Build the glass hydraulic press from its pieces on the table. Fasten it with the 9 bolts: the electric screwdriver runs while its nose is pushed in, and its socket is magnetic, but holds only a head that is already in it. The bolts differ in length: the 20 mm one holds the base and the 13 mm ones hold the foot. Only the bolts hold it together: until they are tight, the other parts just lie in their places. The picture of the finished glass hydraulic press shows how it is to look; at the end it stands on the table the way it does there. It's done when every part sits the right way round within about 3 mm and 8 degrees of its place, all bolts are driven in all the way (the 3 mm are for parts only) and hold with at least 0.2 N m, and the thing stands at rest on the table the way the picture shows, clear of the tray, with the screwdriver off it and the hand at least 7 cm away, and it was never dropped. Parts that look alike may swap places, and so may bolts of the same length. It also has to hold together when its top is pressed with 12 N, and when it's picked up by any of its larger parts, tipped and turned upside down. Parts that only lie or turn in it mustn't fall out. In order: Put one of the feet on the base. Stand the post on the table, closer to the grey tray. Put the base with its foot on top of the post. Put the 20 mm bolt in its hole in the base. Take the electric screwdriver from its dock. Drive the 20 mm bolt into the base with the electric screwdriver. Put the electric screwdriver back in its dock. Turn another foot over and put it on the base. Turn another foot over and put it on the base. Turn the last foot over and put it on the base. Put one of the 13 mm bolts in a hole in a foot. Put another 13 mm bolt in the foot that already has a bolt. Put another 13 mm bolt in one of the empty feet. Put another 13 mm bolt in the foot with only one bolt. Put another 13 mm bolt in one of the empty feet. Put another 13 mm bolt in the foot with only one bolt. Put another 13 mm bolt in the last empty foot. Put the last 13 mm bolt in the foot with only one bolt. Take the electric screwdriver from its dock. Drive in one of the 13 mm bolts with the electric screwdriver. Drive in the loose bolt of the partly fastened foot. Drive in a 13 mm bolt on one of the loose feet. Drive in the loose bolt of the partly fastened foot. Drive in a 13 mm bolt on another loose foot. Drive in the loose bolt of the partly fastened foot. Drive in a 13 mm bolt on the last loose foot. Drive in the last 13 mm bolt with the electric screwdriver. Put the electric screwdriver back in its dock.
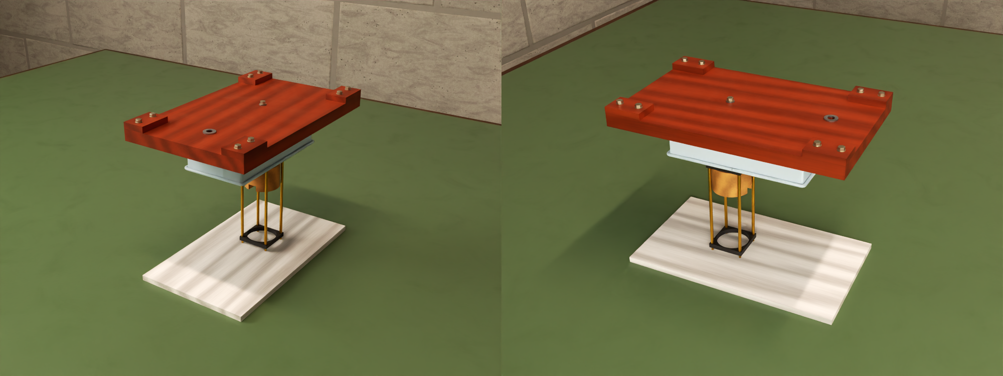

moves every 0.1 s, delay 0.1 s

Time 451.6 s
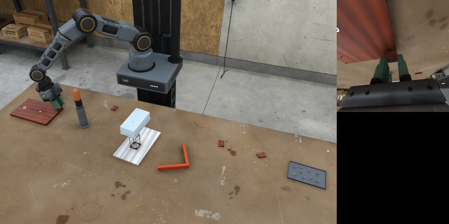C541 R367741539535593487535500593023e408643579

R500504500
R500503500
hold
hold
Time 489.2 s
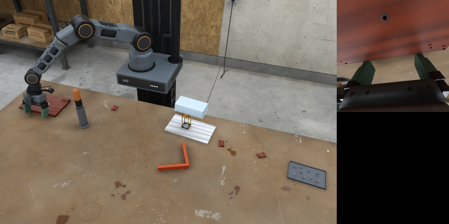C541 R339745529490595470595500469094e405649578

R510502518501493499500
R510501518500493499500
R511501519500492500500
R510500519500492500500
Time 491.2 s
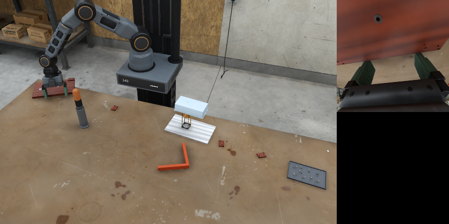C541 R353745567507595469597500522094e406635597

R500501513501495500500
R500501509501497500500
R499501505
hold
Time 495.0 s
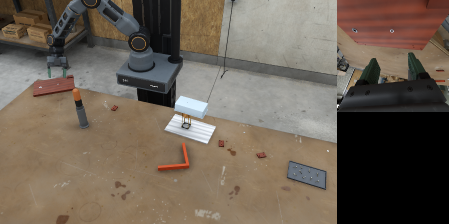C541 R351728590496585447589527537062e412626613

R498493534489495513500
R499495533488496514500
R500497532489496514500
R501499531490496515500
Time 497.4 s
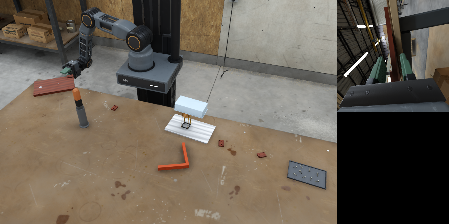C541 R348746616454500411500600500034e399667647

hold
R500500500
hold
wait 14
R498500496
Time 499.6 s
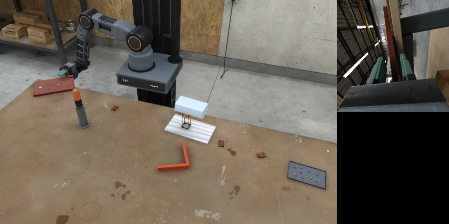C541 R345746611454500411500600500034e397667643

R495500492
R497500495
hold
hold
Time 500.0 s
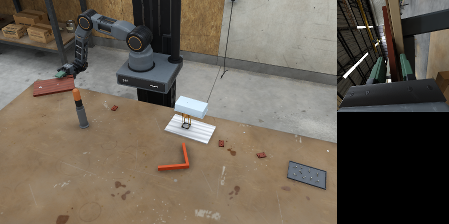C541 R343746608454500411500600500034e396668640

R500500500500500500466
hold
hold
hold
hold
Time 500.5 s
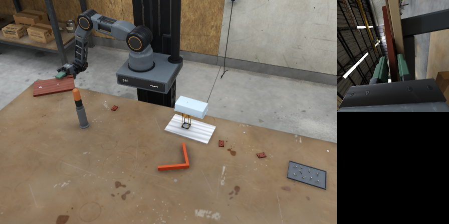C541 R343746608454500411500600500020e395668640

hold
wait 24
R500499500
R500496500
R500492500
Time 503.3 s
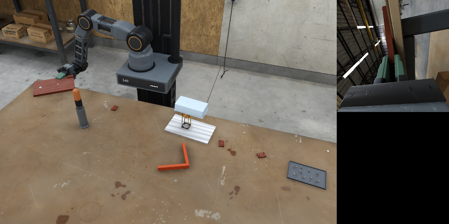C541 R343746608454500411500600500012e395668640

R500486500
R500481498499499500500
R502477492499497500500
R504475485499495501500
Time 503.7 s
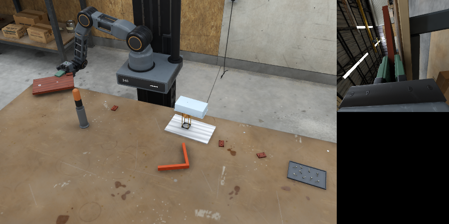C541 R343741608454501411501600500012e396663640

R506474480499493501500
R507474476499492500500
R509473472499490500500
R510471468499489500500
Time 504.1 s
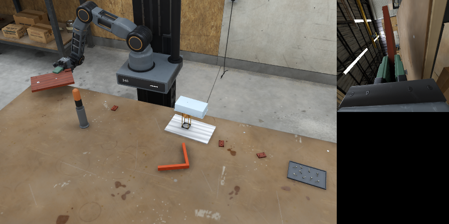C541 R345730600462500407500600500012e398653635

R512470465499488500500
R513470464499488500500
R514470463499487501500
R515471463500486500500
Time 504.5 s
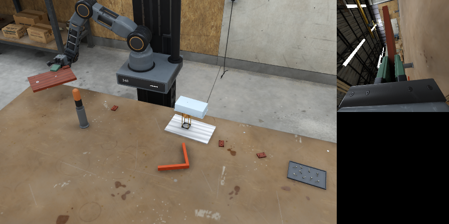C541 R350718585479500402501600500012e400643626

R516471462500486500500
R517471461499486500500
R518471461499485500500
R519472461499485500500
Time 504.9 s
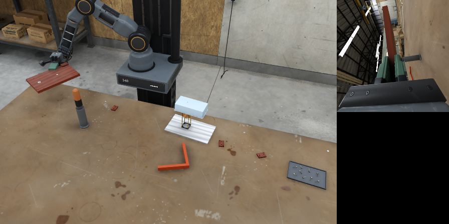C541 R357706568499500400500600500012e404635616

R520472461499485500500
R522473460499485500500
R524474461499485500500
R525475462499485500500
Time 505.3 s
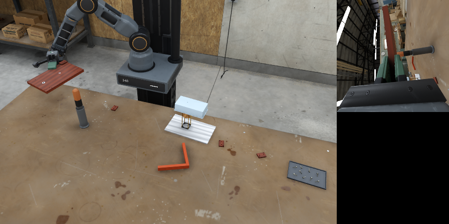C541 R365694551522500402500600500012e409629606

R527477462499485500500
R530479463499484499500
R532481465499484499500
R533483466500485500500
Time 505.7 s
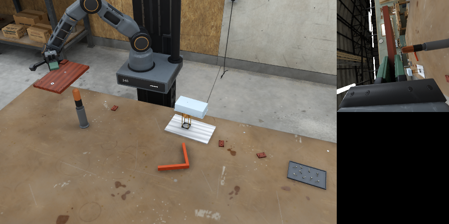C541 R377684535543500410500600500012e414626597

R535485468500485500500
R537486470499485500500
R539487471499485499500
R541488472500484499500
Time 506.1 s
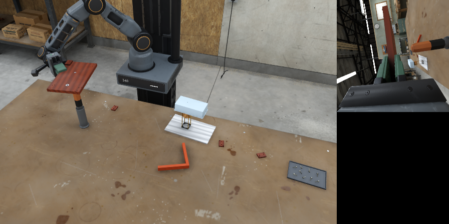C541 R390679522561501421500600500012e419624589

R543490474500484499500
R543491476499485500500
R544492477499486500500
R546493477500486499500
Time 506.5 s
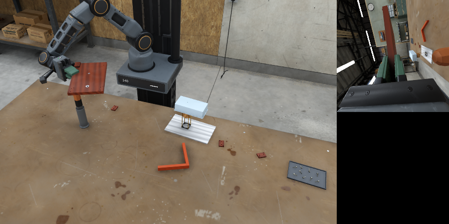C541 R410674509579500439500600500012e425623581

R547494479500486499500
R547496482500485499500
R548497484500486499500
R549500486500486499500
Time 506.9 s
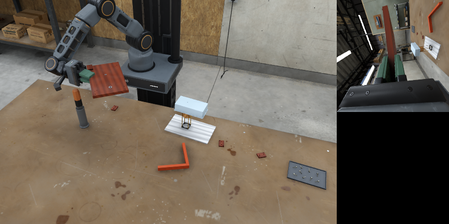C541 R430671500590500457500600500012e432623573

R550501488500486500500
R549503490500486500500
R550506492500487499500
R550509493500488499500
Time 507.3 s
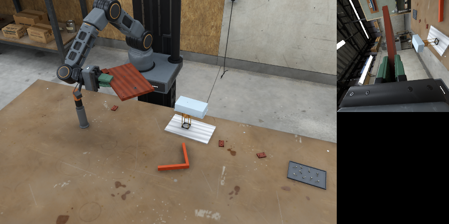C541 R452672495597501477499600500012e440624566

R550510494500488500500
R550511496500487500500
R550513498500488499500
R549515499500489499500
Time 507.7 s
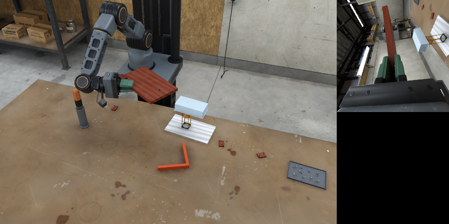C541 R471675492600501493499600500012e448627559

R547516501500489499500
R546516502500489500500
R545517503500490500500
R543517503500490499500
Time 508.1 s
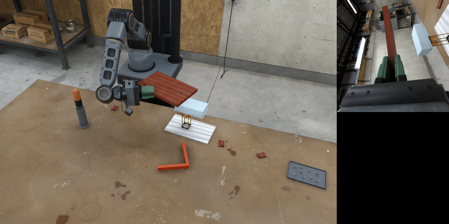C541 R494683492599501513499600500012e457632553

R540517503501491499500
R537517503501492500500
R533517504500493500500
R528518504500494499500
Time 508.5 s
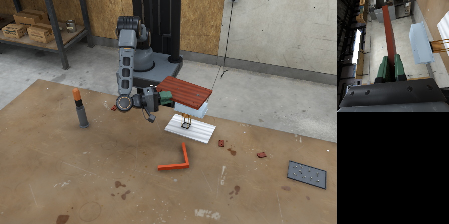C541 R512691493597501526499600500012e465638547

R522517504501495499500
R515516503501497500500
R507516501
R502515500
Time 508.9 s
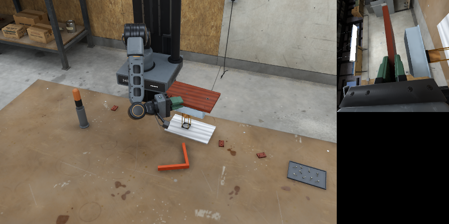C541 R522698495594501533499600500012e471644543

R500512500
R499507501500500499500
R499503501
R500500500501500499500
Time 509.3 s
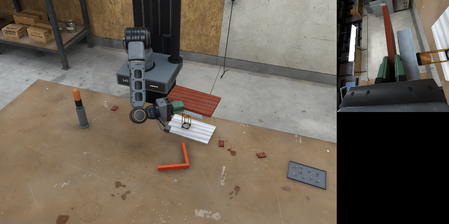C541 R522704495594501533499600500012e471647542

R500499500
hold
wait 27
R500500500
R500503500
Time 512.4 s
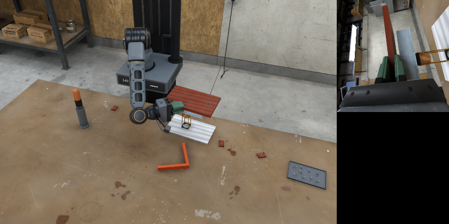C541 R522704495594500533500600500012e471648542

R500506500
R500506500
R500505500
hold
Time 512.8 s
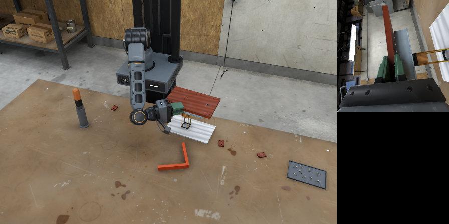C541 R522706495594500533500600500012e471649541

hold
hold
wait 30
R500500500500500499515
R500500500500500500500
